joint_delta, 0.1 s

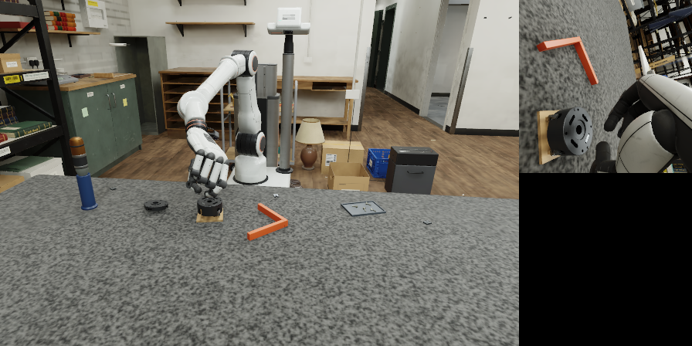R joints 15 4 107 40 44 -125, 686 -54 78, 46 -22 -86, 56 82 8, 8, tips 24 46 154, 25 88 157, 9 62 103, -14 56 92, -31 57 82. Torso joints 233. Base. Camera 1521 212 487, -92 -11 -36, -12 99 1

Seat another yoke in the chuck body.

R508520453440570545501t500499501i500501500m500500502r500500502l500500501 B500500500
